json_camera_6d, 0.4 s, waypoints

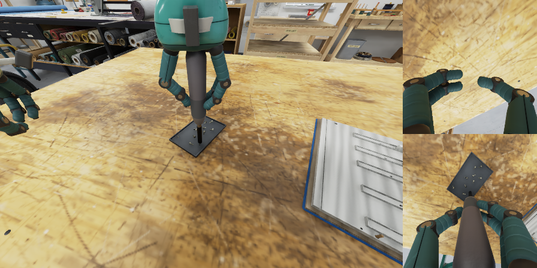R -9 -65 254, 3 64 77, 100 -6 1, 21, tips 0 -19 143, 12 20 146, -12 19 146. L -371 -20 287, -1 72 69, 55 58 -60, 23, tips 0 21 130, 12 -19 130, -12 -19 130. Base. Head 15 45. Camera 277, 0 -71 -71
{"right": {"position": [-0.009, -0.065, 0.254], "rotation": [-0.051, -0.764, 0.643, 0.998, -0.058, 0.011], "gripper": 0.021, "thumb": [0.000, -0.019, 0.143], "index": [0.012, 0.020, 0.146], "middle": [-0.012, 0.019, 0.146]}, "left": {"position": [-0.371, -0.020, 0.287], "rotation": [0.833, -0.375, 0.407, 0.553, 0.582, -0.596], "gripper": 0.023, "thumb": [0.000, 0.021, 0.130], "index": [0.012, -0.019, 0.130], "middle": [-0.012, -0.019, 0.130]}, "base": [0.000, 0.000, 0.000], "head": [0.263, 0.786]}

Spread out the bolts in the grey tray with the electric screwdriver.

{"right": {"position": [-0.007, -0.074, 0.262], "rotation": [-0.051, -0.764, 0.643, 0.998, -0.057, 0.011], "gripper": 0.007, "thumb": [0.000, 0.003, 0.133], "index": [0.012, -0.001, 0.137], "middle": [-0.012, 0.002, 0.140]}, "left": {"position": [-0.371, -0.020, 0.287], "rotation": [0.828, -0.385, 0.408, 0.561, 0.584, -0.587], "gripper": 0.023, "thumb": [0.000, 0.021, 0.130], "index": [0.012, -0.020, 0.130], "middle": [-0.012, -0.019, 0.130]}, "base": [0.000, 0.000, 0.000], "head": [0.261, 0.785]}
